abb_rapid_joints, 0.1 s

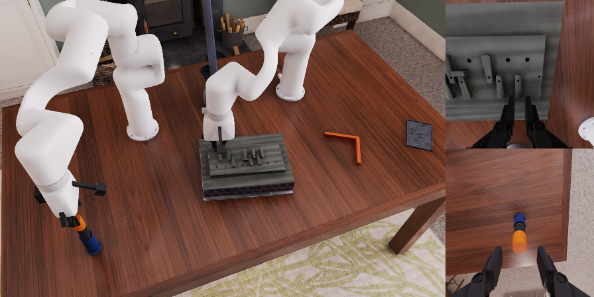R joints 2 10 -33 107 6 66 -114, 506 -582 990, 0 0 -100, 99 -17 0, 54. L joints 19 21 42 114 -17 51 54, 337 -107 887, 0 0 -100, -27 -96 0, 16. Camera 1114 -387 1861, -60 23 -77, 35 94 1
T_ROB_R: MoveAbsJ [1.6,9.8,-33.4,106.5,6.1,65.6,-114.1], vmax, fine, tool0;
T_ROB_R: g_MoveTo 54.2;
T_ROB_L: MoveAbsJ [18.8,20.5,41.9,114.2,-17.2,51.3,54.0], vmax, fine, tool0;
T_ROB_L: g_MoveTo 16.2;

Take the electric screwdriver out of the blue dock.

T_ROB_L: MoveAbsJ [18.8,20.4,41.6,114.3,-17.3,51.2,54.0], vmax, fine, tool0;
